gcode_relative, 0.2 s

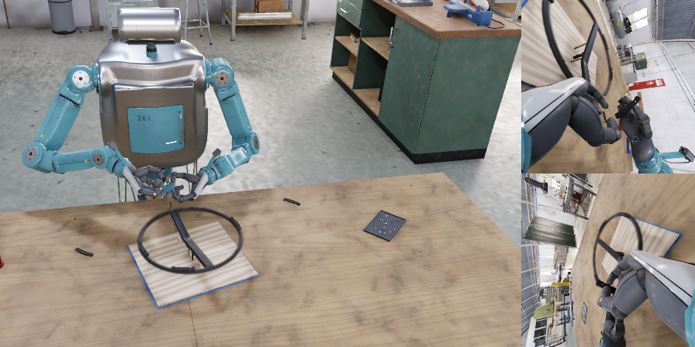R 499 0 191, 19 97 14, 77 -6 -64, 0, tips 18 36 106, 19 58 107, 7 45 63. L 471 13 152, 7 -96 27, -87 7 48, 13, tips 17 -27 106, 17 -66 108, 7 -43 74. Base. Camera 1930 -95 1093, -82 23 -52, 24 97 5

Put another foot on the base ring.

T1 G91 G1 X0.0 Y0.0 Z0.0 A0.0 B0.0 C0.0 S0.0
T2 G91 G1 X3.8 Y1.1 Z0.4 A-1.7 B2.4 C2.1 S12.3
